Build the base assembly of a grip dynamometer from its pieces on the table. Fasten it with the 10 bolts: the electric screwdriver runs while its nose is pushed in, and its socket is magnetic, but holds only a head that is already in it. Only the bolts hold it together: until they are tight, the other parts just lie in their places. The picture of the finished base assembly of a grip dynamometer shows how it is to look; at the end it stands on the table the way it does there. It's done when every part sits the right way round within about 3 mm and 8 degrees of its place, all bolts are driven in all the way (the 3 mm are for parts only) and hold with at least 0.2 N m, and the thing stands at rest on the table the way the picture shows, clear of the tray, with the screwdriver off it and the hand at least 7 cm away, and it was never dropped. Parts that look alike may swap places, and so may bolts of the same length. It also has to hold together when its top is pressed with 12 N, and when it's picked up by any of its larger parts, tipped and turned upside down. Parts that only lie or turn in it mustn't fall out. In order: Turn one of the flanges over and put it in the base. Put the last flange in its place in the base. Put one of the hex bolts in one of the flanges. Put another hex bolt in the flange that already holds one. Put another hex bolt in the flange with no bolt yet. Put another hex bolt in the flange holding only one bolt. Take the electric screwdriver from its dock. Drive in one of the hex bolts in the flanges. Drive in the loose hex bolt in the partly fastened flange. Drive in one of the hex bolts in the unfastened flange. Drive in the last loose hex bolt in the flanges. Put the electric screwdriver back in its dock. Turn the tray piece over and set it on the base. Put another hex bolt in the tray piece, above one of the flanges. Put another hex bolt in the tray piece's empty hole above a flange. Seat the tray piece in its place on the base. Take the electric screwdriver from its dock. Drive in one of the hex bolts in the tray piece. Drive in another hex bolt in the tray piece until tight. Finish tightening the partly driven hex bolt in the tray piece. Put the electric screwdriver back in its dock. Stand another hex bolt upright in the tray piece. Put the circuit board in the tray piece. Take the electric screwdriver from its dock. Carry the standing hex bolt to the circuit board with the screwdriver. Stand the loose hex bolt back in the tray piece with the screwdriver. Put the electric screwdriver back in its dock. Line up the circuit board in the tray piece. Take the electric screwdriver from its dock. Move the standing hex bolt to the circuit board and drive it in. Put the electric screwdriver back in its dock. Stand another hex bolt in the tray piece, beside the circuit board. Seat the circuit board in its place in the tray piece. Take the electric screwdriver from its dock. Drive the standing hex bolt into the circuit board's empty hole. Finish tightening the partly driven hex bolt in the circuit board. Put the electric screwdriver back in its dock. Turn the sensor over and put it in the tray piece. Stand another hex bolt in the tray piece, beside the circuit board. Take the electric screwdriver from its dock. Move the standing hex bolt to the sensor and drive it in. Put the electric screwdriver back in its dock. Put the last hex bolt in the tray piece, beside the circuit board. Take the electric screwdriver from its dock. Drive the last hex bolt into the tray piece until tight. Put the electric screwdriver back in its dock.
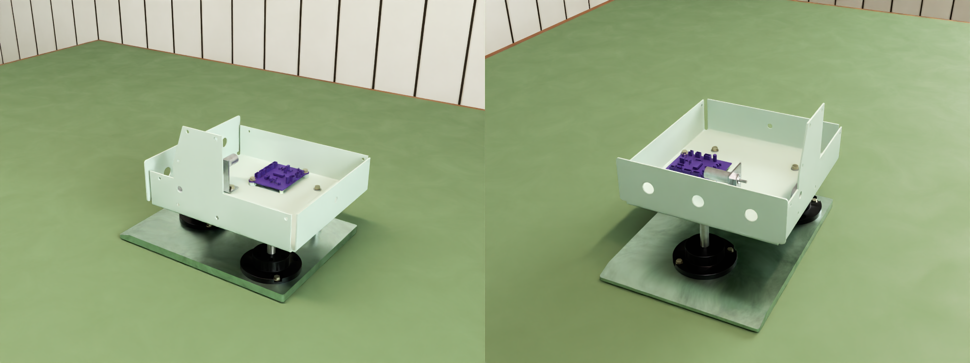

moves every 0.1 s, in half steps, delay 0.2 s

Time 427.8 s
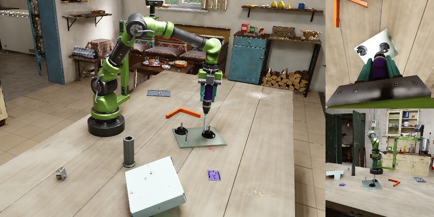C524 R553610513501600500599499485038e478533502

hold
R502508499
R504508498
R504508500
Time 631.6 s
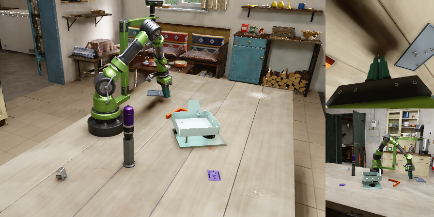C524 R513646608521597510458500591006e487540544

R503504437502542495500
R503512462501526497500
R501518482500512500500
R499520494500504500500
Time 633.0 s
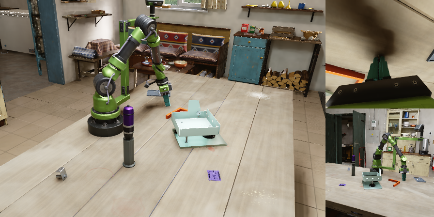C524 R514651594526596503489499599009e484537544

R501500497499502503503
R500492496498500510500
R499484498498500520506e524508470
R495486498497500534500
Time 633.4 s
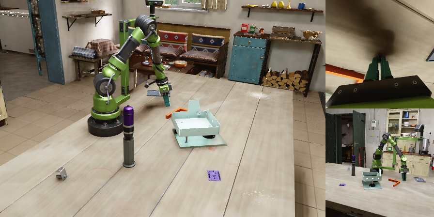C524 R514651594523597503489500599012e485538542

R493494499496500545500
R489496500494500553500
R489496500495500554505
R489494500495500554500
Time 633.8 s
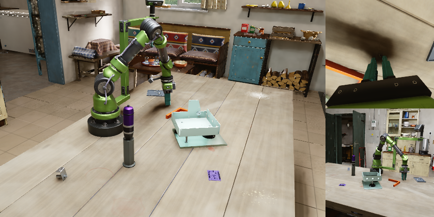C524 R513649593494600499490500599018e495544536

R491492500495498554503
R493490499495498554500e548570505
R493490499494500553500
R493490499494500553500
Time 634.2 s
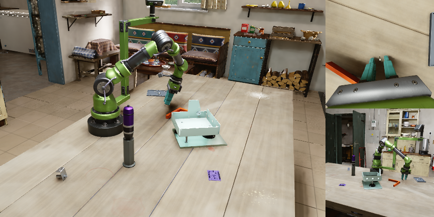C524 R511647593460592496489500599026e505558536

R493490499494500553505
R494488501494500551500
R496488500496500545500
R497490499495500535500
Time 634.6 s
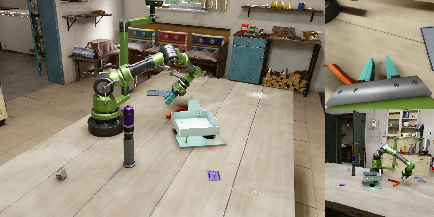C524 R510645593429570493490500599031e512573541

R497494499497500523500
R498496501498500512500
R500498500500500504504
hold
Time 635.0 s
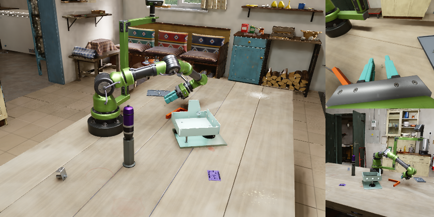C524 R509644593415552491489500599031e513581544

hold
hold
R500500500500500500497
hold
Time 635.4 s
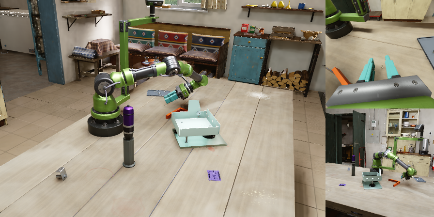C524 R510643593414551491489500599035e513581544

hold
hold
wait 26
R500500500499500498480
R500504500
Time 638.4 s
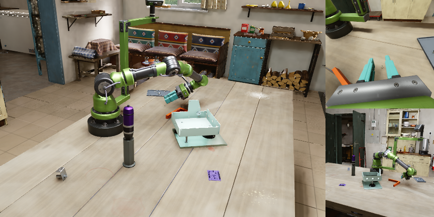C524 R510643593414551491489500599032e513581544

R498508501
R498514501501498502500
R498516501
R498516501
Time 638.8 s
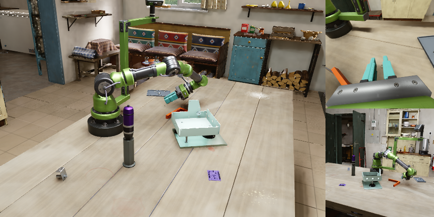C524 R509645593414551490489500599012e513582545

R496516502
R496516502
R498514501499498498500
R500510500
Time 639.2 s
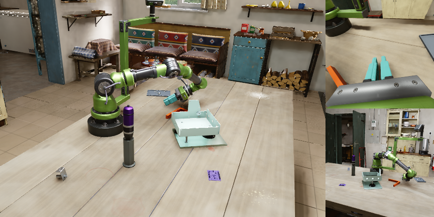C524 R509648593414551490489500599012e513584545

R500506500
R500504500
R500504500500500500488
hold
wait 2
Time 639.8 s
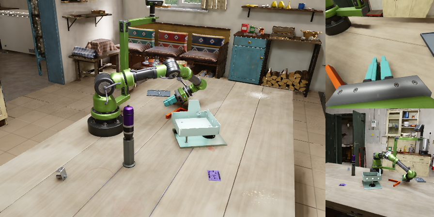C524 R509649593415551489488500599012e513585546

hold
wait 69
R504494498
R511476500
R514450498501500497500
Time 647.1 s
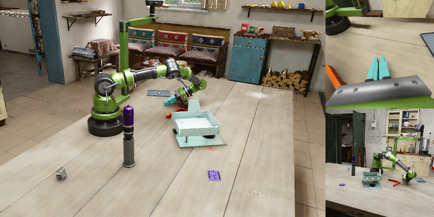C524 R509649593415551489488500599006e513585546

R515426494500498496500
R517426469497494482500e488428472
R523444433491488460500
R531460406488484446500
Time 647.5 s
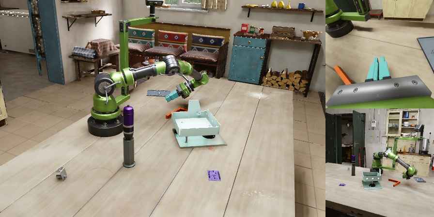C524 R512636590418556487486502599006e511575544

R534464398486482443500
R535464395485482445500
R540460396485482450500
R542458397486484458500e439428455
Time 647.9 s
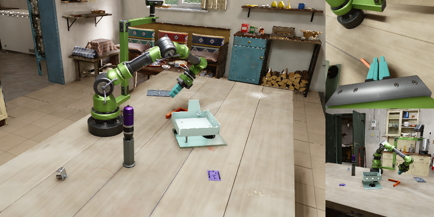C524 R519628570449582473478517596006e501551532

R543460398489488465500
R541460404492490471500
R538458407493492479500
R539458409494494487500
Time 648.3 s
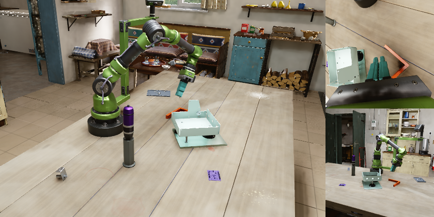C524 R527620551473589464476530592006e488537523

R541460408497496493500
R544460409501496493500
R544464411507498491500
R552468419520500485500
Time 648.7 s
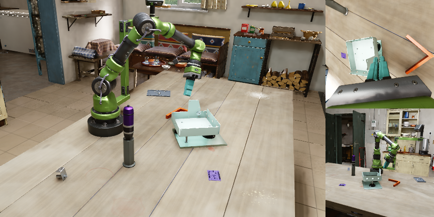C524 R536611532483590461475535590006e481533517

R561472425534502479500
R565486435545504474500e481502436
R561510445548506475500
R544542461538504481500
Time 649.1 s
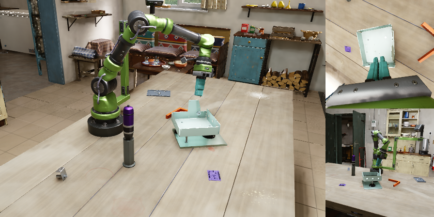C524 R547605515494597478479520596006e477532507

R521576482519502489500
R505592496
R500586500
R501568502
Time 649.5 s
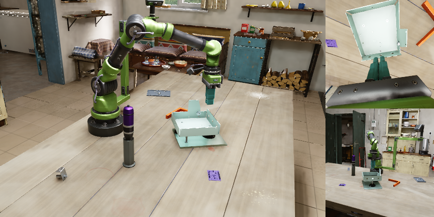C524 R555616508505600500483501598006e479536498

R501552502
R501532502
R500514500
hold
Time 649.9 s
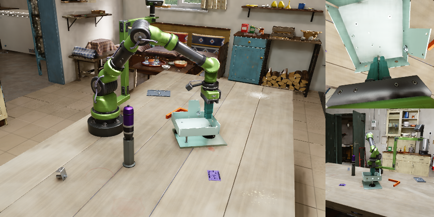C524 R555629508505600500483501598006e483539496

hold
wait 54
R500502500
R500512500
R500522500
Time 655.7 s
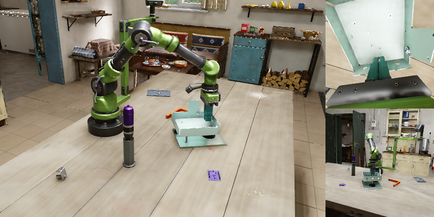C524 R555630508505600500483501598006e483539496

R500524500
R502520499
R502514499
R502510499
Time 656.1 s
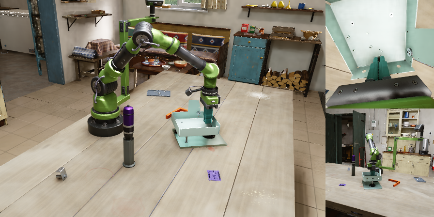C524 R555634508505600500483501598006e485541495

R500508500
hold
R500504500
hold
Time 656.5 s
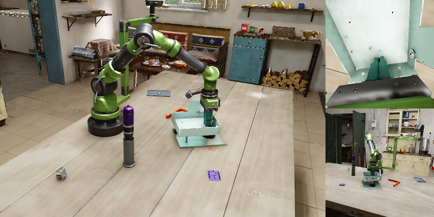C524 R555636508505600500483501598006e486541495

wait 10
R501504502
R503504501
hold
hold
R501504502
R503502501
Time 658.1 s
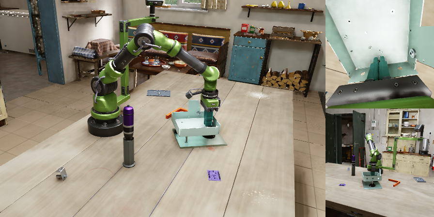C524 R556637508505600500483501598006e486542495

hold
R503500501501500497500
R503500501502500495500
R500500500502500495500
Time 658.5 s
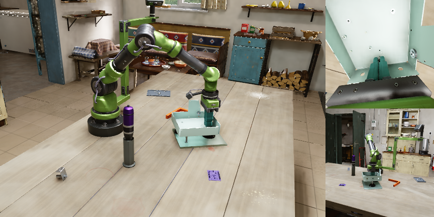C524 R556637508505600500483501598006e486542495

R500500500500500496500
R498502501500500496500
R497502499500500496500
R497502499501500497500
